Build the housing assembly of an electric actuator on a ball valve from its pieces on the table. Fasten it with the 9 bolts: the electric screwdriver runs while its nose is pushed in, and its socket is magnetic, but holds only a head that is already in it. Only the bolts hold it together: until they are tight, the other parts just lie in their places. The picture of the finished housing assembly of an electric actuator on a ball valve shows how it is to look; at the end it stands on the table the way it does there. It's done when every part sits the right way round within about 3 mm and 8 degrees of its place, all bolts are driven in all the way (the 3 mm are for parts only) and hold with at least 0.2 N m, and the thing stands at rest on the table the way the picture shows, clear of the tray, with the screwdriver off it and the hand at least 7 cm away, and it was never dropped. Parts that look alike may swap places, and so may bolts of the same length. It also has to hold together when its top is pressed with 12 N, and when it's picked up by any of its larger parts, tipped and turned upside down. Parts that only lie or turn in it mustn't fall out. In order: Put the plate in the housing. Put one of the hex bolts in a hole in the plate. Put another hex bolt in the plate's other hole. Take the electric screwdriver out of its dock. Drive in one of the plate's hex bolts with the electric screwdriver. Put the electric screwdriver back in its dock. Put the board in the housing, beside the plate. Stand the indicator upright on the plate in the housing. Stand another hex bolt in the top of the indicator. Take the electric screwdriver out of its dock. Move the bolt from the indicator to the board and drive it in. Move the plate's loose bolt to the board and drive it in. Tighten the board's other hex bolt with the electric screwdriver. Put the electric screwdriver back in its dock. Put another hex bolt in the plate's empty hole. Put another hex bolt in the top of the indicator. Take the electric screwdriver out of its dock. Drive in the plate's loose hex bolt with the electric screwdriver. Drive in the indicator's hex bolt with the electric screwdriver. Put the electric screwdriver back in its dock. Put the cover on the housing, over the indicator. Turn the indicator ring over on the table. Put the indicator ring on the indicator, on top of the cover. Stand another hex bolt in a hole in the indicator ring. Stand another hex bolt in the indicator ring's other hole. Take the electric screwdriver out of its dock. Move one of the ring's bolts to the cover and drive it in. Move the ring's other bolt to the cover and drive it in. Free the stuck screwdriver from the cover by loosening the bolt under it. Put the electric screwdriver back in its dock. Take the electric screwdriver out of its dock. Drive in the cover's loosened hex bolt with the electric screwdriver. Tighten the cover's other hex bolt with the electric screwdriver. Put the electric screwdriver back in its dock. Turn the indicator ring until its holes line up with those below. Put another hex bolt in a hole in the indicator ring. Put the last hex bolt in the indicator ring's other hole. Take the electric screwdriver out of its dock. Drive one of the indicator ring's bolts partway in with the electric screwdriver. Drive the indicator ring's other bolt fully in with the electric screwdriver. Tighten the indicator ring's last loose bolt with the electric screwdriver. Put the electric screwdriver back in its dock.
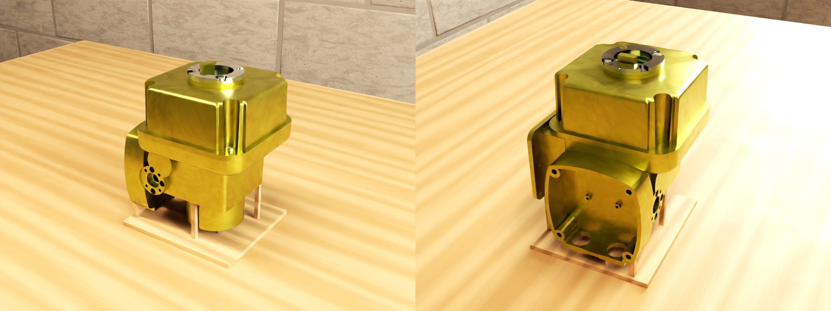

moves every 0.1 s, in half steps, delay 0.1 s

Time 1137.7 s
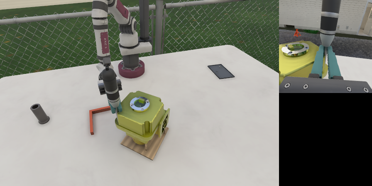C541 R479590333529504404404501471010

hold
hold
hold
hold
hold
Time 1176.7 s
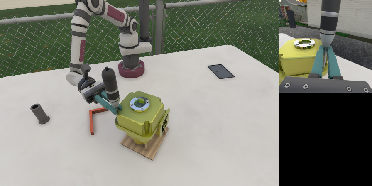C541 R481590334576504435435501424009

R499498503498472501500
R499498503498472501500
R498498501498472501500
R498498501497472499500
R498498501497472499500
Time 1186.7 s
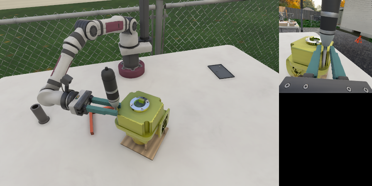C541 R481590335596505474474500403022

hold
hold
R500498500500504500500
R500498500500516500500
R499498498500530500500
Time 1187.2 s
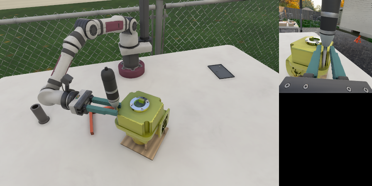C541 R481589335595504469469500405022

R500500496500538500500
R500500496500540500500
R501500497500538500500
R499500498500538500500
R499500498500538500500
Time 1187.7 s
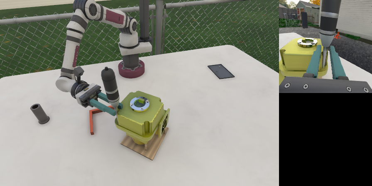C541 R480590334578504438438500422022

R499498498502538499500
R498498496503538501500
R498500496501538502500
R499500498500540500500
R499500498500540500500
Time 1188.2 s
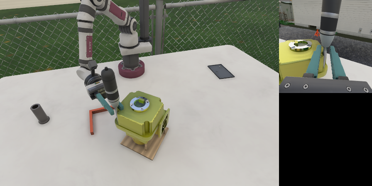C541 R480589333551505414414500449022

R498500496500540500500
R498502496500536500500
R497502499500524500500
R500500500
hold
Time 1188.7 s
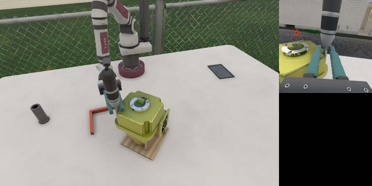C541 R479590333528505404404500472022

hold
hold
hold
hold
hold
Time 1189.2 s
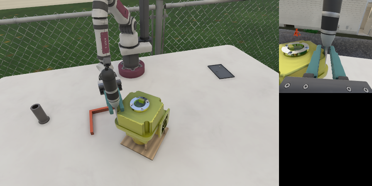C541 R479590333528505404404501472022

hold
R500500500500500500478
hold
hold
hold
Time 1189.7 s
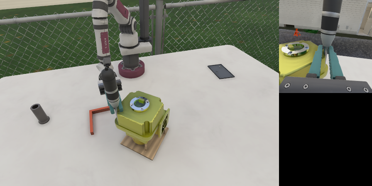C541 R479590333528505404404501472010

hold
hold
hold
R500500500
hold
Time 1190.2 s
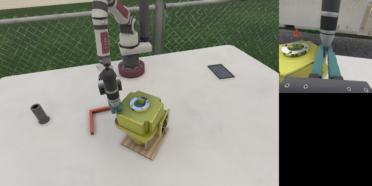C541 R479590333529505404404501472009

hold
hold
hold
hold
hold
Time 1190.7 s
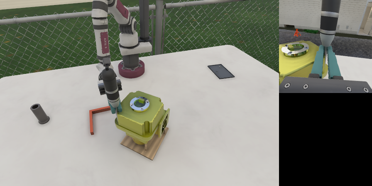C541 R479590333529505404404501471009

R500500500498492501500
R502500499498480501500
R503500501499472503500
R501500502499472503500
R501500502501472502500
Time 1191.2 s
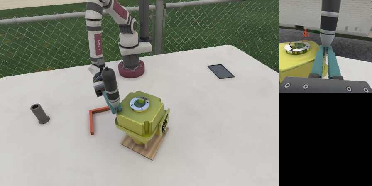C541 R480590333545504411411501455009

R501500502499470503500
R501498502499470503500
R501498502498472501500
R501498502498472501500
R501498502498472501500
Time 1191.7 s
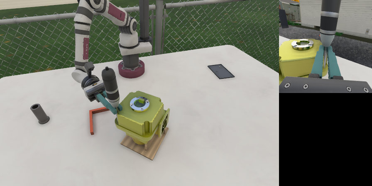C541 R480590333569504428427501431009

R501498502498472501500
R501498502498472501500
R500498500498470501500
R500500500498470501500
R500500500498472501500
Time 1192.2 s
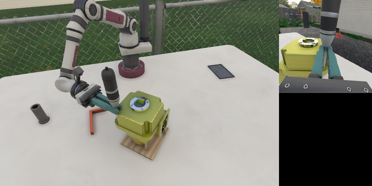C541 R481590334587505450450501413009

R498500501498474501500
R498500501497472499500
R498500501497472499500
R498500501497480499500
hold
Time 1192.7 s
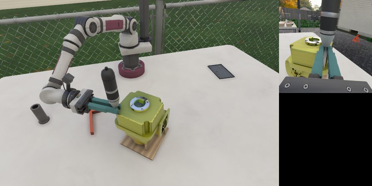C541 R481590335596504474473501404009

hold
R499500498498500501500
hold
hold
R500500500498500501514
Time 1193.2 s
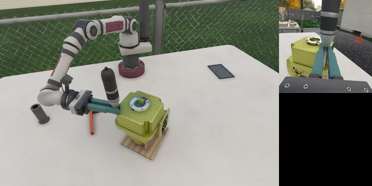C541 R481590335597504474474501403009

R500500500498500501513
hold
hold
hold
hold
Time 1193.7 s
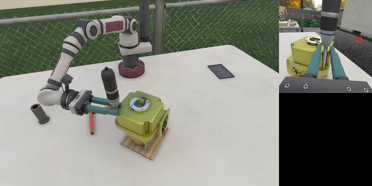C541 R481590335597505474474500403022

hold
hold
hold
hold
R499500498500506500500
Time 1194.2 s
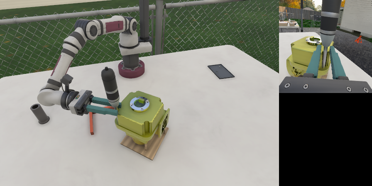C541 R481590335597505474474500403022

R501500497500522500500
R501498497500534500500
R498500496500538500500
R498500496500538500500
R498500496500540500500
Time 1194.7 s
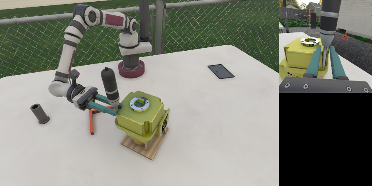C541 R480590334585504448448500415022

R501500497500540500500
R501498497500538500500
R499498498502538499500
R499498498502538499500
R499500498500538500500
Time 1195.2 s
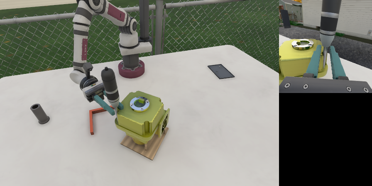C541 R480589333561504421421501439022

R498502496500538500500
R498500496500540500500
R497500499500540500500
R496500502500534500500
R498500501500518500500
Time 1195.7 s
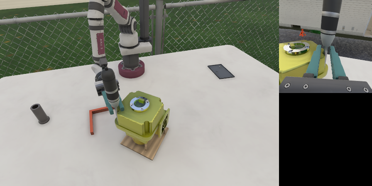C541 R479590333531504405405501469022

R499500498500506500500
hold
hold
hold
hold
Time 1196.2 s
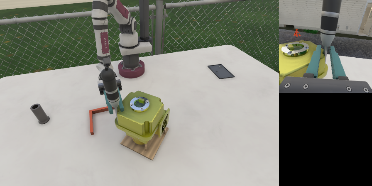C541 R479590333528504404404501472022

hold
hold
hold
hold
hold
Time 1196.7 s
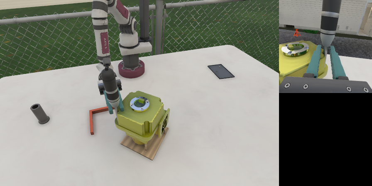C541 R479590333528504404404501472022

hold
hold
hold
hold
hold
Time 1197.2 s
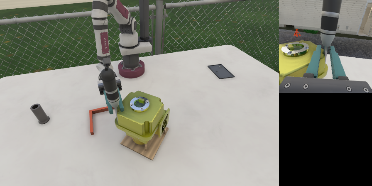C541 R479590333528504404404501472022

hold
hold
hold
hold
hold
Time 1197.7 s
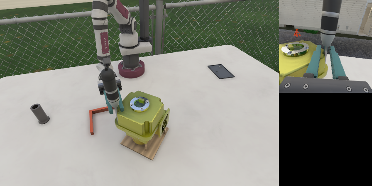C541 R479590333528504404404501472022

hold
hold
hold
hold
hold
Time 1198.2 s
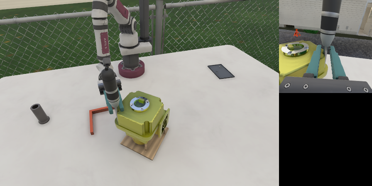C541 R479590333528504404404501472022

hold
hold
hold
hold
hold
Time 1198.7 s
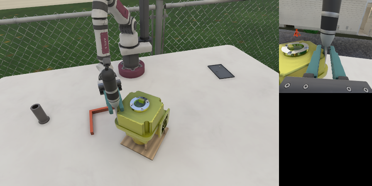C541 R479590333528504404404501472022

hold
hold
hold
hold
hold
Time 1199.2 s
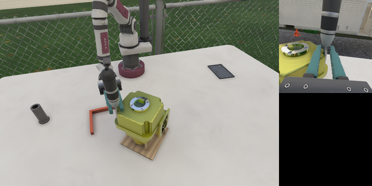C541 R479590333528504404404501472022

hold
hold
hold
hold
hold
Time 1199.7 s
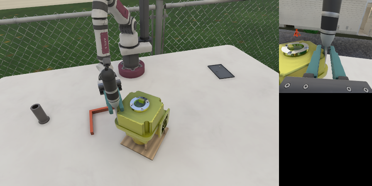C541 R479590333528504404404501472022

hold
hold
hold
hold
hold
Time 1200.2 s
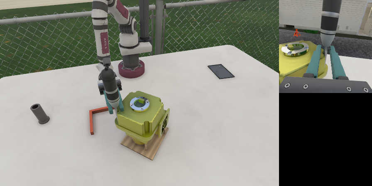C541 R479590333528504404404501472022

hold
hold
hold
hold
R500500500500498500500
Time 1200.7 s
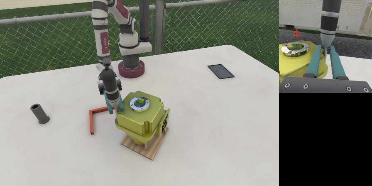C541 R479590333528504404404501472022

R503498501500486500500
R503498501500474500500
R503498501500466500500
R501498502500464500500
R501498502500464500500
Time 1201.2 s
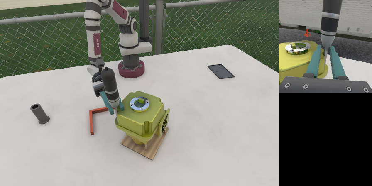C541 R480589333549504413413501451022

R501500502500464500500
R502500504500464500500
R502500504500466500500
R499500503501478502500
R499500503501490502500
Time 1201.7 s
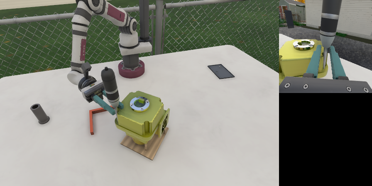C541 R480589333572505431431500428022

R500500500500498500500
hold
hold
hold
R500498500500500500478
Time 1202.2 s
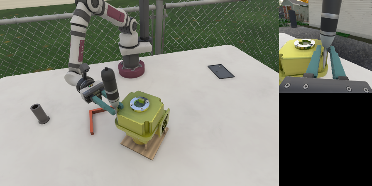C541 R480589334573505432432501427022

hold
hold
hold
hold
hold
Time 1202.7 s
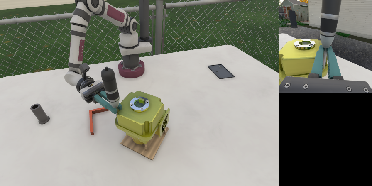C541 R480589334573505432432501427010

hold
hold
hold
hold
hold
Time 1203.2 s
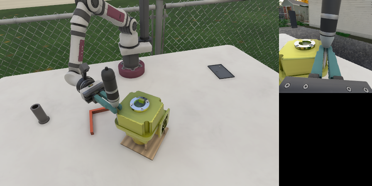C541 R480589334573505432432501427010

R498500501
R499500503
R498500505
R499500510498498501500
R500500513498496501500
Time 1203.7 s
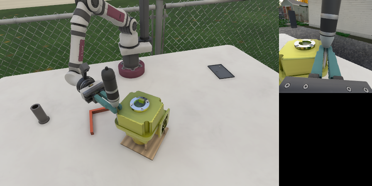C541 R480589334573504431431501427010

R501500515
R500500500500500500500
R501502497500498500500
hold
hold
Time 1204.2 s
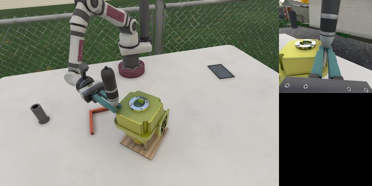C541 R480589334573504432432501427010

hold
hold
hold
hold
hold
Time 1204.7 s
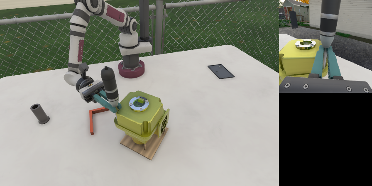C541 R480589334573504432432501427010

hold
hold
hold
hold
hold
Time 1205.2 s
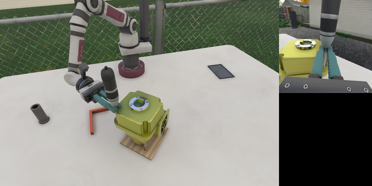C541 R480589334573504432432501427010

hold
hold
hold
hold
hold
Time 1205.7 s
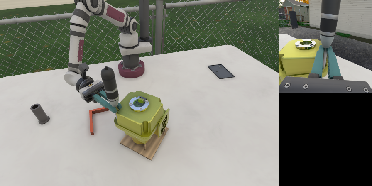C541 R480589334573504432432501427010

hold
hold
hold
hold
hold
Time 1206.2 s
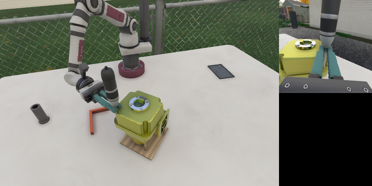C541 R480589334573504432432501427010

hold
hold
hold
hold
hold
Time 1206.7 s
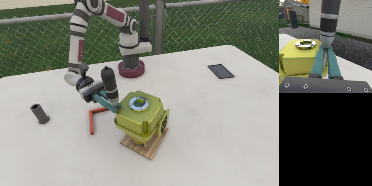C541 R480589334573504432432501427010

hold
hold
hold
hold
hold
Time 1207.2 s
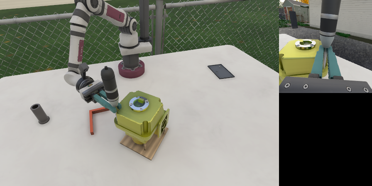C541 R480589334573504432432501427010

hold
hold
hold
hold
hold
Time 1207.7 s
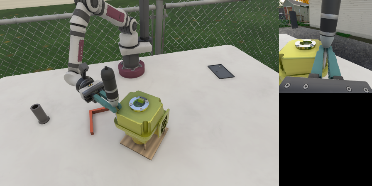C541 R480589334573504432432501427010

hold
R503500501
hold
hold
hold
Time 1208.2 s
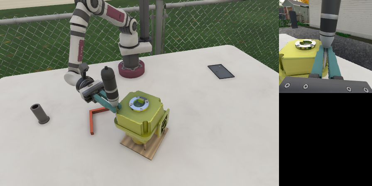C541 R480589334573504432432501427010

hold
hold
hold
hold
hold
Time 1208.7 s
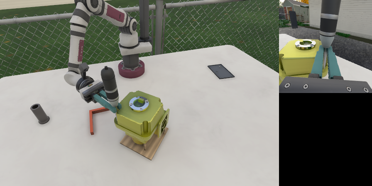C541 R480589334573504432432501427010

hold
hold
hold
hold
hold
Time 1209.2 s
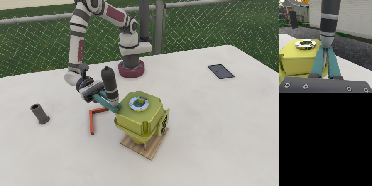C541 R480589334573504432432501427010

hold
hold
hold
hold
hold
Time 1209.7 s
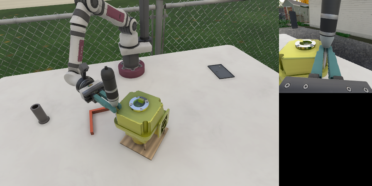C541 R480589334573504432432501427010

hold
hold
hold
hold
hold
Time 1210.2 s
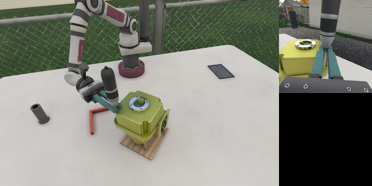C541 R480589334573504432432501427010

hold
R504500503499498503500
hold
R504500507
R505500509497496504500
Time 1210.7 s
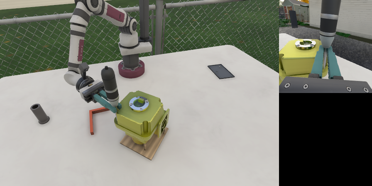C541 R480589334573504432432501427010

R505502509
R503502510
hold
hold
hold
